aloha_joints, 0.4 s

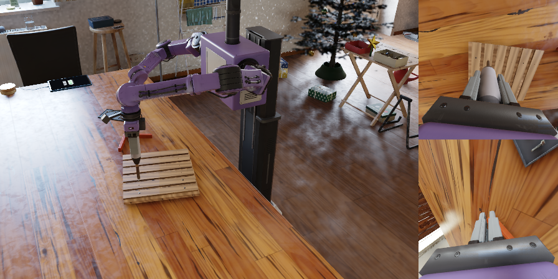R joints 45 66 121 122 38 67 103, 514 -199 76, 49 29 -82, -76 -32 -56, 9. L joints 120 39 53 78 88 94 -18, 592 273 196, 0 0 -100, -32 -95 0, 37. Torso joints 699. Base. Camera 883 1519 987, -37 -77 -52, -90 43 0
[2.088, 0.679, 0.918, 1.362, 1.536, 1.636, -0.313, 0.39, 0.782, 1.155, 2.105, 2.121, 0.658, 1.162, 1.790, 0.09, 0.699, 0.000, 0.000, 0.000]

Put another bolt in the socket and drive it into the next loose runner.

[2.086, 0.680, 0.918, 1.363, 1.536, 1.633, -0.312, 0.29, 0.806, 1.180, 2.154, 1.992, 0.811, 1.347, 2.040, 0.10, 0.700, 0.000, 0.000, 0.000]
